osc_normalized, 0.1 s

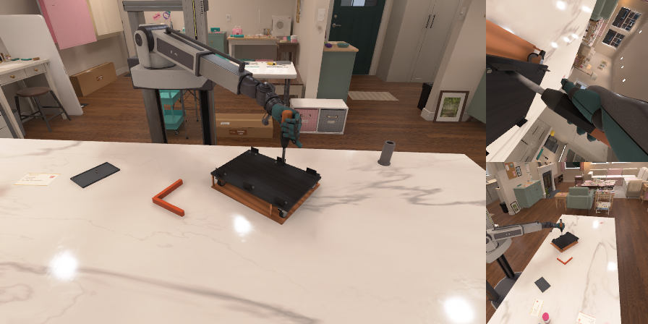R 639 611 193, 93 -19 -30, 17 98 -8, 0, tips 65 96 79, 21 41 87, 5 33 79, -11 31 73, -28 39 72. Base. Camera 1411 545 573, -85 -8 -52, -9 100 -1

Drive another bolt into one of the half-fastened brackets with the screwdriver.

[0.000, 0.000, 0.014, 0.000, 0.000, 0.000, 1.00, 0.000, 0.000, 0.000, 0.000, 0.000, 0.000, 0.000, 0.000, 0.000, 0.000, 0.000, 0.000, 0.000, 0.000, 0.000, 0.000, 0.000, 0.000]
